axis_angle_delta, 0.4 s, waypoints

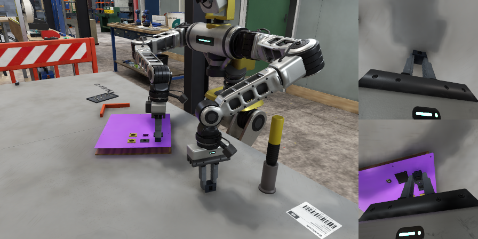R 420 147 63, 6 2 -100, 50 86 5, 22. L 416 429 17, 1 8 -100, 97 -24 -1, 21. Base. Camera 836 921 485, -50 -77 -39, -84 55 0

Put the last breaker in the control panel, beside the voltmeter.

right position: 0.1 0.1 -0.4; rotation: -0.32 0.95 0.01 3.0; gripper: 1.3
left position: 0.0 0.0 0.0; gripper: 1.1
base: 0.0 0.0 0.0
